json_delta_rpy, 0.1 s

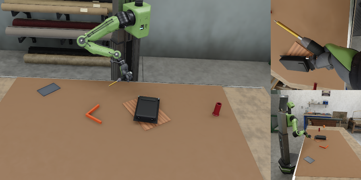R 365 -282 885, 100 5 -8, -8 6 -99, 0, tips 35 63 103, 20 37 68, 5 37 67, -9 33 62. Base. Camera 1591 -1225 1953, -62 50 -60, 60 80 4

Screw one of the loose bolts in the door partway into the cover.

{"arm": {"position": {"x": 0.9, "y": 1.4, "z": 0.8}, "rotation": {"roll": -0.2, "pitch": -0.2, "yaw": 0.5}}, "base": {"forward": 0.0, "left": 0.0, "turn_left": 0.1}}
